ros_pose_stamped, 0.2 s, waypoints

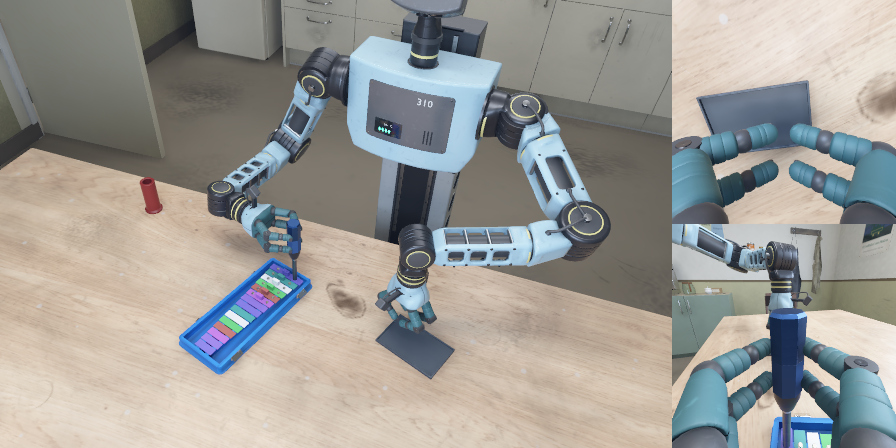R 379 -158 154, 17 99 -3, 99 -17 1, 20, tips 19 -16 128, 19 20 131, -19 20 130, -19 -17 129. L 420 133 67, 0 0 -100, -42 -91 0, 8, tips 19 12 109, 19 -12 109, -19 -12 109, -19 12 109. Base. Camera 1144 276 987, -68 -29 -67, -42 91 3
right_pose: {position: {x: 0.3787, y: -0.1577, z: 0.1536}, orientation: {x: -0.548, y: -0.465, z: -0.532, w: 0.447}}
right_gripper: {position: 0.0199}
right_thumb: {thumb_x: 0.0190, thumb_y: -0.0164, thumb_z: 0.1282}
right_index: {index_x: 0.0186, index_y: 0.0197, index_z: 0.1307}
right_middle: {middle_x: -0.0186, middle_y: 0.0203, middle_z: 0.1305}
right_ring: {ring_x: -0.0186, ring_y: -0.0165, ring_z: 0.1289}
left_pose: {position: {x: 0.4199, y: 0.1331, z: 0.0665}, orientation: {x: -0.976, y: 0.216, z: 0.000, w: 0.001}}
left_gripper: {position: 0.0084}
left_thumb: {thumb_x: 0.0186, thumb_y: 0.0122, thumb_z: 0.1090}
left_index: {index_x: 0.0186, index_y: -0.0125, index_z: 0.1090}
left_middle: {middle_x: -0.0186, middle_y: -0.0124, middle_z: 0.1092}
left_ring: {ring_x: -0.0186, ring_y: 0.0122, ring_z: 0.1089}
base: {forward: 0.0000, left: 0.0000, turn_left: 0.000}

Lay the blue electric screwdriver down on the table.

right_pose: {position: {x: 0.3786, y: -0.1579, z: 0.1644}, orientation: {x: -0.555, y: -0.459, z: -0.528, w: 0.450}}
right_gripper: {position: 0.0049}
right_thumb: {thumb_x: 0.0187, thumb_y: 0.0049, thumb_z: 0.1184}
right_index: {index_x: 0.0186, index_y: -0.0183, index_z: 0.1074}
right_middle: {middle_x: -0.0186, middle_y: -0.0173, middle_z: 0.1081}
right_ring: {ring_x: -0.0186, ring_y: 0.0173, ring_z: 0.1085}
left_pose: {position: {x: 0.4207, y: 0.1323, z: 0.0659}, orientation: {x: -0.976, y: 0.216, z: -0.002, w: -0.001}}
left_gripper: {position: 0.0079}
left_thumb: {thumb_x: 0.0186, thumb_y: 0.0123, thumb_z: 0.1091}
left_index: {index_x: 0.0186, index_y: -0.0119, index_z: 0.1091}
left_middle: {middle_x: -0.0186, middle_y: -0.0130, middle_z: 0.1085}
left_ring: {ring_x: -0.0186, ring_y: 0.0120, ring_z: 0.1082}
base: {forward: 0.0005, left: 0.0010, turn_left: 0.000}
